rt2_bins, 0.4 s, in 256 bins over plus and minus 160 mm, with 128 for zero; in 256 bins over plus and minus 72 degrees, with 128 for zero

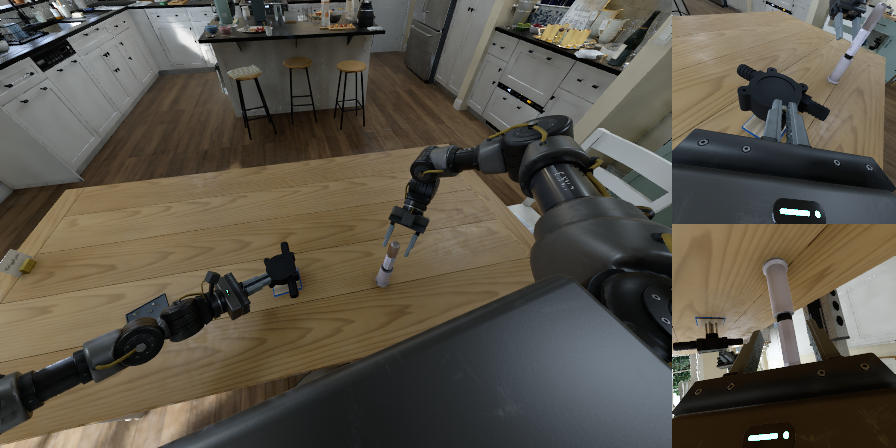R 411 -333 900, -49 59 -64, -77 -64 0, 60. L 457 70 882, 34 -88 -34, -93 -36 -1, 8. Base. Camera 120 -26 1495, 59 -22 -78, -35 -94 0

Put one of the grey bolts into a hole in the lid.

0 128 128 128 128 128 128 115 128 128 128 128 128 128 201 128 128 128
